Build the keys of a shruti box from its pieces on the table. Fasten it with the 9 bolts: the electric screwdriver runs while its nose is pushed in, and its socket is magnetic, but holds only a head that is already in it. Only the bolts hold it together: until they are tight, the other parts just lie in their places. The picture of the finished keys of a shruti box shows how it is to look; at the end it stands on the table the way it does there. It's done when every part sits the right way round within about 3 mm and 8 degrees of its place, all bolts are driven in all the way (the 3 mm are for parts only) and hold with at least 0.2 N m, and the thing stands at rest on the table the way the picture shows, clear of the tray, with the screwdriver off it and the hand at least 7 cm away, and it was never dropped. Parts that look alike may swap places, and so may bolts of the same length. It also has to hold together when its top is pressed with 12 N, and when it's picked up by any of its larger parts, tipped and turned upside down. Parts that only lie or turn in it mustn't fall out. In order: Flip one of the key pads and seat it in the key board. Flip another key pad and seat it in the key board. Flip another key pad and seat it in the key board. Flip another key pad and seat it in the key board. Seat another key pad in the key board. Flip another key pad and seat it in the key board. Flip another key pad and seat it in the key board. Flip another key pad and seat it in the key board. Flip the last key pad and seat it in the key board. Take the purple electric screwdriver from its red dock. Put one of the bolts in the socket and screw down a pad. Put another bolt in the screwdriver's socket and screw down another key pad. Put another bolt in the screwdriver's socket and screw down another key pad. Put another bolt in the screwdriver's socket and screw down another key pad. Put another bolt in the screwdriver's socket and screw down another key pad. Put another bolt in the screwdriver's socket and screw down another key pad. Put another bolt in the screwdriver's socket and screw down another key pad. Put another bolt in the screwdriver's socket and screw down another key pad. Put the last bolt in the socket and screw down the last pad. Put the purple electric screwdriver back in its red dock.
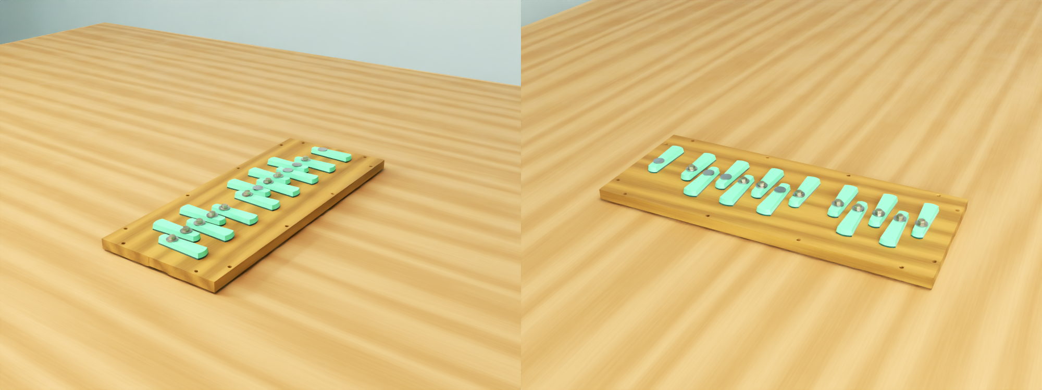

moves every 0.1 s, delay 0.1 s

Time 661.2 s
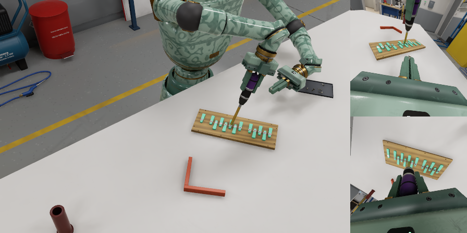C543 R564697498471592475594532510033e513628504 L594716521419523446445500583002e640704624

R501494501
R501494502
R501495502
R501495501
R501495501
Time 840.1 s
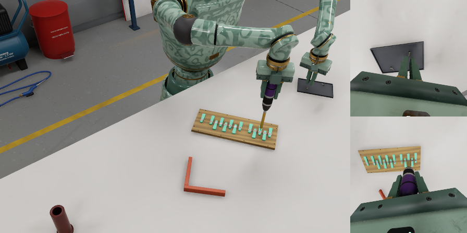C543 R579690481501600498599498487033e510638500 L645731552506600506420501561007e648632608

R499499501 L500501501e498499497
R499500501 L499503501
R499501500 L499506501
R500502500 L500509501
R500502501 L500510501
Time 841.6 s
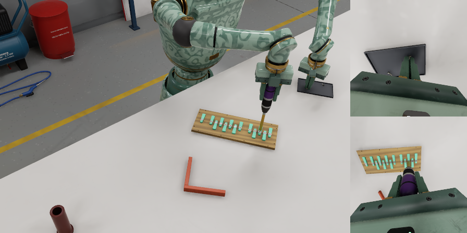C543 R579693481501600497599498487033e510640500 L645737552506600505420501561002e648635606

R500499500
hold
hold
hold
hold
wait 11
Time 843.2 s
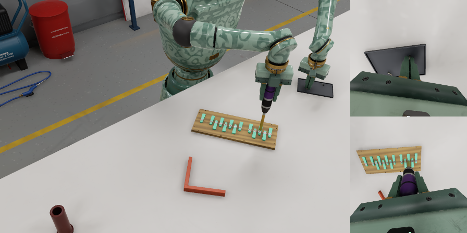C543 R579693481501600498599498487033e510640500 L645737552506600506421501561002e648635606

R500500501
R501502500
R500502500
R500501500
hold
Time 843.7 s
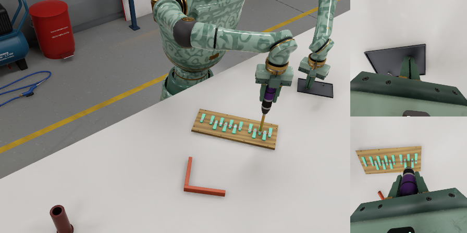C543 R579694481501600498599498487033e510641500 L645737552506600505421501561002e648635606

hold
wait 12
R499498501
hold
hold
R500500500
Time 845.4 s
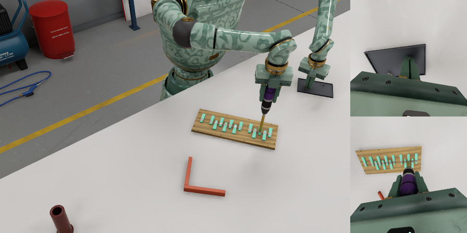C543 R579694481502600498599498487033e510640500 L645737552506600506420501561002e648635606

hold
hold
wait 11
R499499501
R499497501
hold
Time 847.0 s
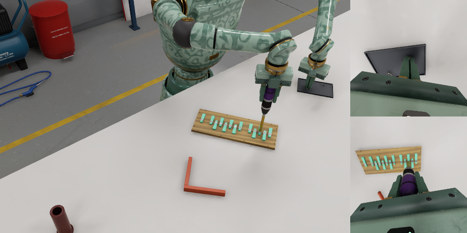C543 R579694481502600497599498487033e510640500 L645737552506600505420501561002e648635606

R500499500
hold
hold
hold
hold
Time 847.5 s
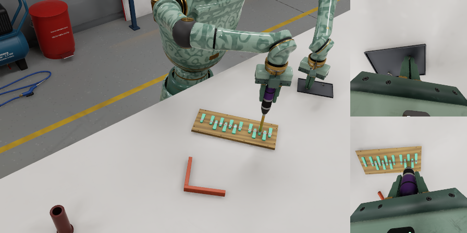C543 R579694481502600498599498487033e510641500 L645737552506600505420501561002e648635606

hold
hold
hold
hold
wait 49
R500501501
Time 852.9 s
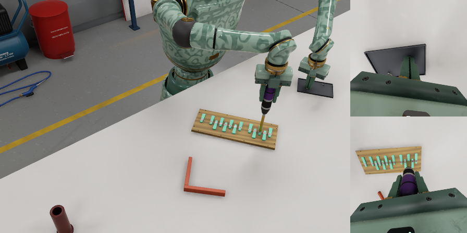C543 R579694481502600498599498487033e510641500 L645737552506600505420501561002e648635606

R500502501
R500504501
hold
R499503500
hold
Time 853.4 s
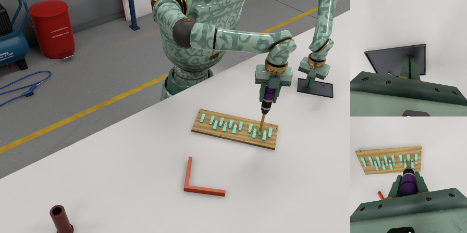C543 R579694481502600497599498487033e510641500 L645737552506600505420501561002e648636606

hold
hold
hold
R500503500 L500500501
R500504500 L500498501
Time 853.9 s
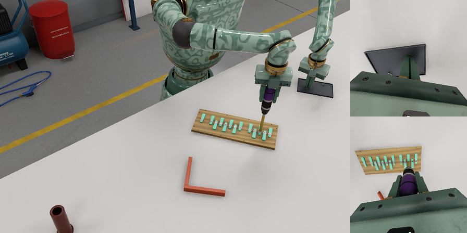C543 R579695481502600497599498487033e510641499 L645737552506600505420501561002e648636606

L500495501
L499489500
L498484500500500501500
R499504500 L492482500499501503500
L484482501497502506500
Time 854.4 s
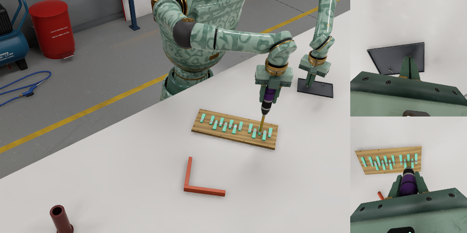C543 R579695481501600497599498487033e510641500 L644733552505600505420501561002e648633607

L472485500493503510500
L460490499490504514500
L450493497488505517500
R499504501 L445494495487505520500
L446494491485505521500
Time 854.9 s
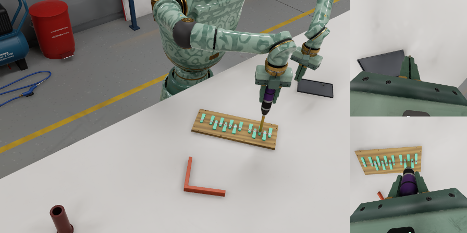C543 R579695481501600497599498487033e510641499 L628726551486599492425495566002e652631615

R499504500 L449494488484505521500
L452493483483506521500
L454492477483505521500
L459491471482504521500
R499504500 L463491466481504521500
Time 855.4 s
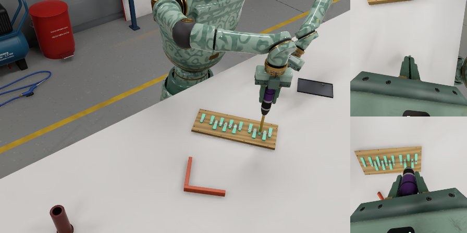C543 R579695481502600497599498487033e510641499 L599722542448579467436489576002e658651619

L468490462481504520500
L472489459481503520500
R499504500 L477489457481502519500
L482491457482501518500e472567489
L486496464485500515500e467561490
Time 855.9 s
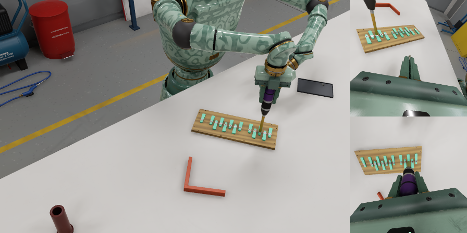C543 R579695481502600497599498487033e510641499 L584715521423542451445495583002e651682614

L490502472488499511500
R499504501 L494504482493499507500e476531494
L497505491497499504500
L499504497
R500504500 L499502499
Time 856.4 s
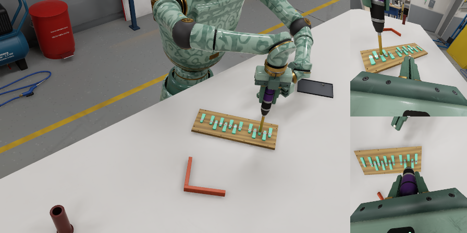C543 R579696481502600497599498487033e510641499 L580716511419523446445499583002e640697611

hold
hold
hold
R499504501
hold
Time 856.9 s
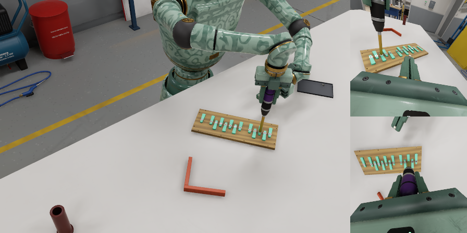C543 R579696481501600497599498487033e510641500 L580716510419523446445499583002e640697611

R499504500
hold
hold
hold
R499504500
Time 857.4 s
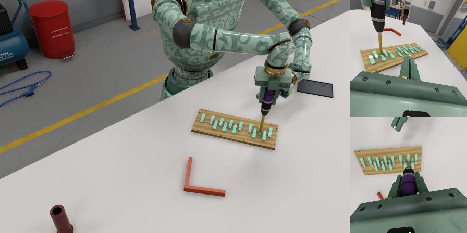C543 R579696481502600497599498487033e510641499 L580716510419523446445499583002e640697611

R499504500
hold
hold
hold
hold
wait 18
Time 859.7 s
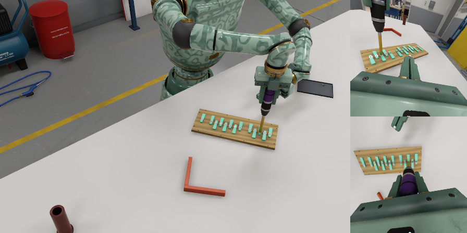C543 R579696481502600497599498487032e510642499 L580716510419523446445499583002e640697611

hold
hold
hold
hold
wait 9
R499504502499500501500
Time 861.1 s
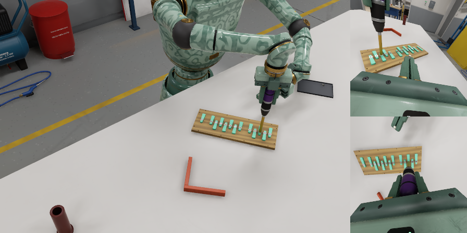C543 R579696481502600497599498487032e510642499 L580716510419523446445499583002e640697611

R500504504497500501500
R500503508494500501500
R500503511491500501500
R499503514489500501500
R499504516487501501500
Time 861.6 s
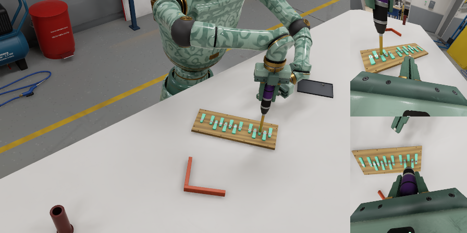C543 R579696486501599484599497488032e508639500 L580716510419523446445499583002e640697611

R499505517486500501500
R500505518486500501500
R500505516488500501500
R500504513491500501500
R500503509495500501500
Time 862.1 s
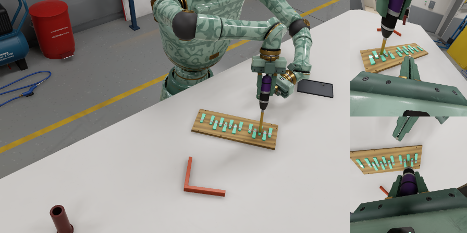C543 R579698494500592461599495488032e510634501 L580716510419523446445499583002e640697611

R500501506497500501500
R499500504
R499498503
R499496503
R499495503
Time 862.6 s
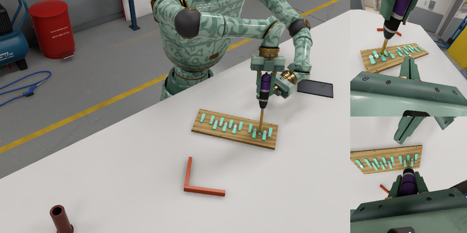C543 R579698495500591459599495489032e511633502 L580716510419523446445499583002e640697611

R499494502
R500494502
R500495502
R500495503
R500495503
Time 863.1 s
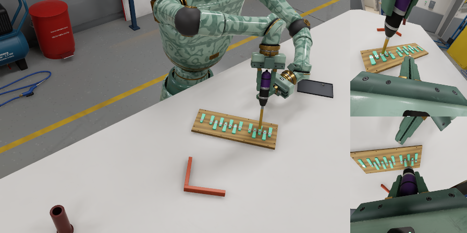C543 R579696496499591459599495489032e511631503 L580716510419523446445499583002e640697611

R500495502
R500493503501499500500
R500489506503498500500
R500483509506496501500
R500477512510494502500
